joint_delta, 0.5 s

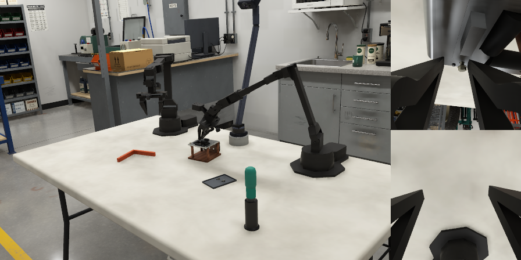R joints 36 -10 108 0 81 -1, 307 -291 189, 1 1 -100, 60 -80 0, 62. L joints 71 19 98 4 28 -4, 227 -42 86, 15 -55 -82, 96 30 -2, 23. Camera 1430 1217 632, -65 -70 -28, -72 69 -6

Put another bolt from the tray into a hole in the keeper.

L497500500491500508491
